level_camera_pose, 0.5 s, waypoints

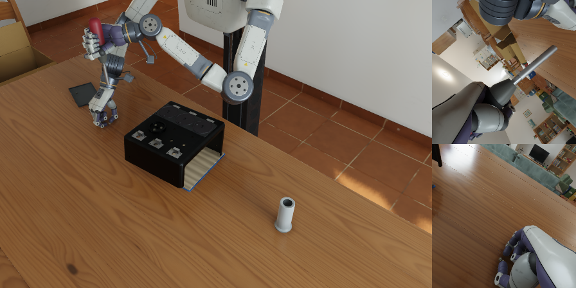R -398 856 1072, 13 98 -11, -63 0 -78, 3, tips 18 34 106, 18 60 108, 6 43 74, -10 40 66, -21 39 59. L -401 532 1012, -67 7 -74, 72 -17 -67, 0, tips 36 -65 102, 19 -35 73, 6 -33 72, -8 -27 68, -21 -28 67. Base. Camera 1611, 0 66 75, 100 0 0
R401714518513598489437500422003t500500500i500500500m500500500r500500500l500500500 L400633503433507426572483433000t500500500i500500500m500500500r500500500l500500500 B500500500

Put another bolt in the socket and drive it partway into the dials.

R401715518513598489437500422000t500504501i501494501r500500499 L400633503433508426572483433000t497491495i502493480m500487485r498484485l498487479
